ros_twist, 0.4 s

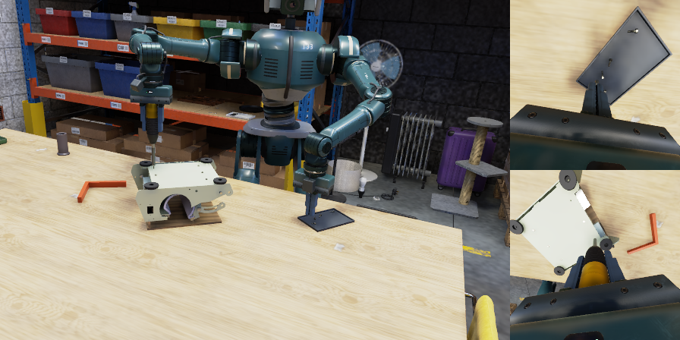R 477 -414 252, 1 0 -100, 0 -100 0, 35. L 537 66 36, -1 0 -100, 51 86 0, 2. Base. Camera 1680 -133 579, -94 2 -35, 0 100 6

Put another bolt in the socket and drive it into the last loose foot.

right_twist: {linear: {x: 0.006, y: 0.001, z: 0.000}, angular: {x: 0.00, y: 0.00, z: 0.00}}
right_gripper: {position: 0.000}
left_twist: {linear: {x: 0.000, y: 0.000, z: 0.000}, angular: {x: 0.00, y: 0.00, z: 0.00}}
left_gripper: {position: 0.000}
cmd_vel: {linear: {x: 0.000, y: 0.000}, angular: {z: 0.000}}
